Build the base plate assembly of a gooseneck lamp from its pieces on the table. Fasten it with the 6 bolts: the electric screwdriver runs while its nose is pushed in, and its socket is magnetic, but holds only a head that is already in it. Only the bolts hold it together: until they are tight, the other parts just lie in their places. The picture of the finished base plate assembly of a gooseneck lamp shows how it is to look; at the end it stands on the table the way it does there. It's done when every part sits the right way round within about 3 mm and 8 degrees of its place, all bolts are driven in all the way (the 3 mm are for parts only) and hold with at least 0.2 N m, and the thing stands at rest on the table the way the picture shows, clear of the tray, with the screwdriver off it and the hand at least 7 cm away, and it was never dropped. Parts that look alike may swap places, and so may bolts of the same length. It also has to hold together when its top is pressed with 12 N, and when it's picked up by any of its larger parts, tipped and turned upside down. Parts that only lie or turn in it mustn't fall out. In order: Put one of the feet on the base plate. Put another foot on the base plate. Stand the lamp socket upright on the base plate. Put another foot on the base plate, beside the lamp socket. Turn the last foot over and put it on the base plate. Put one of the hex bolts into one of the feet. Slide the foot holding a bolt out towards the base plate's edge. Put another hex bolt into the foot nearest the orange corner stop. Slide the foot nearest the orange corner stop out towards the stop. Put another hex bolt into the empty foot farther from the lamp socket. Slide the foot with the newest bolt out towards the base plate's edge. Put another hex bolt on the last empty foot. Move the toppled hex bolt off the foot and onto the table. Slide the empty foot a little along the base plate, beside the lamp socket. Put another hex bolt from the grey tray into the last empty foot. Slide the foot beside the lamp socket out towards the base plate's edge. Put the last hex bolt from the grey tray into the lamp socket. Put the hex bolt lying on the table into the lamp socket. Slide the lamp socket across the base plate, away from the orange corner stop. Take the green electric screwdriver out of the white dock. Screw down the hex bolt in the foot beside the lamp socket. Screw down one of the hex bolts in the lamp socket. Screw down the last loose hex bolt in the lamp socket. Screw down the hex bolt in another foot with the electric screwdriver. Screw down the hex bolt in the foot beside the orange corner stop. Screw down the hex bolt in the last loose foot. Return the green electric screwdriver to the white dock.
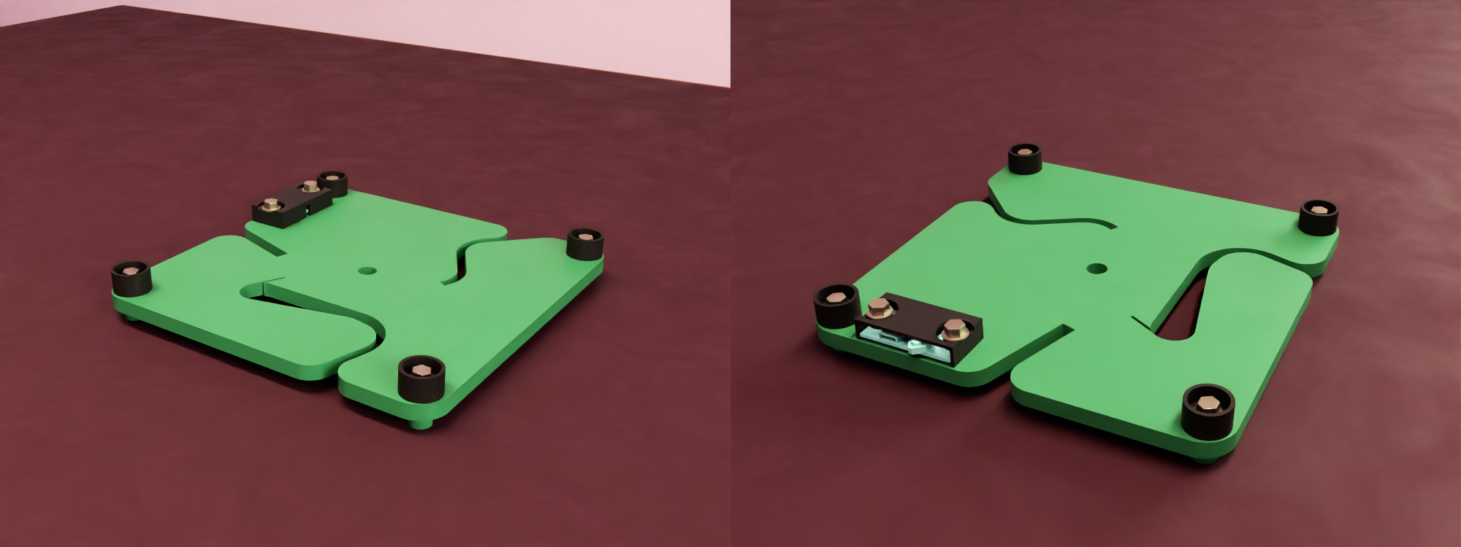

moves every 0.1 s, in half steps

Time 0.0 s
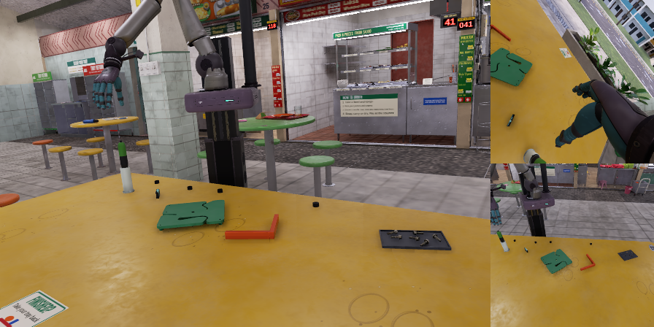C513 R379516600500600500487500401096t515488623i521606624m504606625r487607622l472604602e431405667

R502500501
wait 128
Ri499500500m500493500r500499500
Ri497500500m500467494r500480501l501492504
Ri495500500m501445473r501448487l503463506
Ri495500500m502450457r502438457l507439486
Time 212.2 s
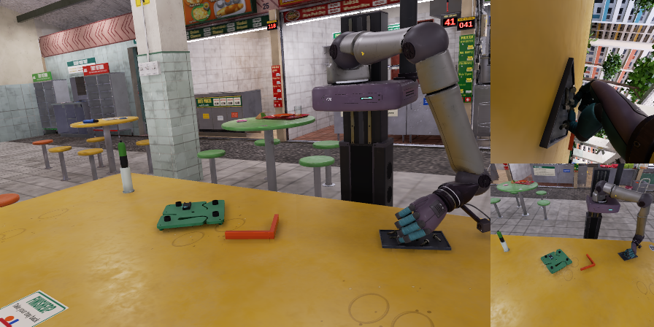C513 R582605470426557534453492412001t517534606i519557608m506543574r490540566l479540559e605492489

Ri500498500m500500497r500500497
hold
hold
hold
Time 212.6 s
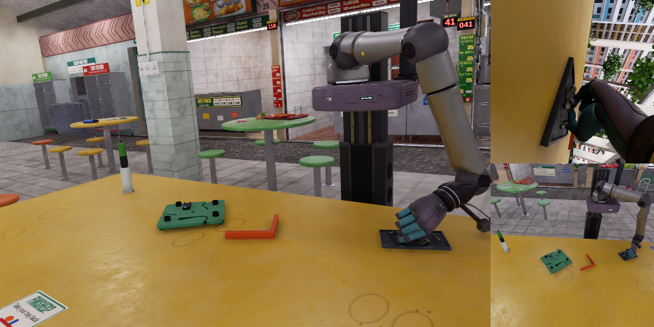C513 R582605470426557534453492412000t517535606i518556608m506543571r490540563l478540557e605492489

hold
R501496503r500501499l500500499
R501494503
R501492503
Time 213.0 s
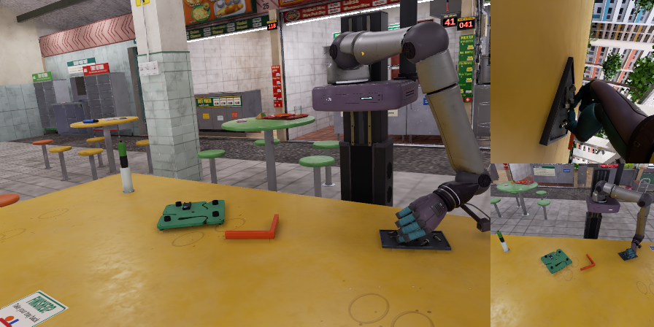C513 R582605470426557535453492412000t517535606i518556608m506543571r490541562l478540556e605491489

R499490502499500502500
R499488502
R499488502l501500500
hold
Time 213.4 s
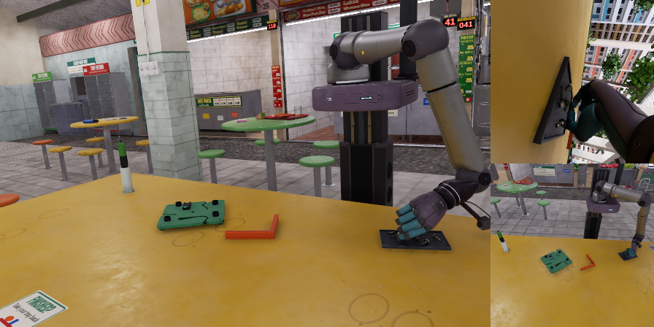C513 R582604470425557534453491412000t518535606i519556608m506543571r490541562l479540556e605490489

Rt500501500
hold
Rt500502500i501497499
hold
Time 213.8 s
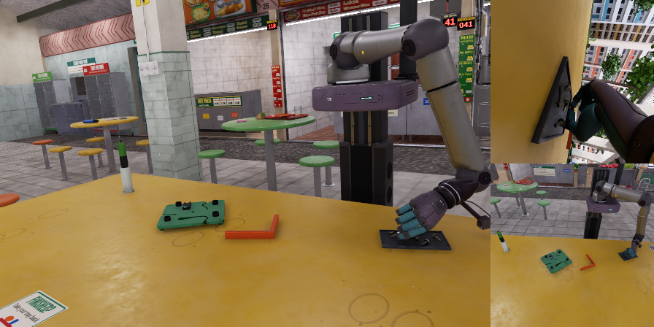C513 R582603470425557534453491412000t518535607i519555608m506543571r490541562l479540556e605490489

hold
hold
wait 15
R499496502
R499482502i500498499
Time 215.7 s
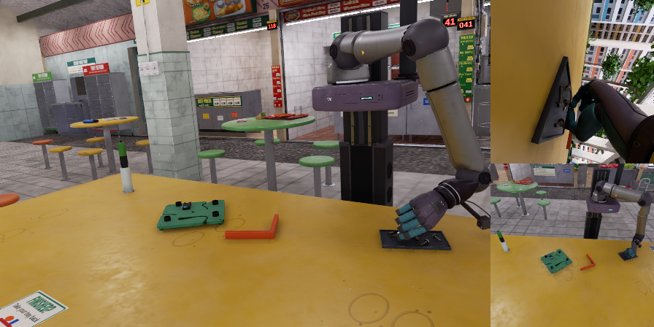C513 R582603470425557534453491412000t517534607i519555608m506543571r490541562l479540556e605490489

R498466503
R490456508499504497500
R477456513499508494500
R459468518500514490500
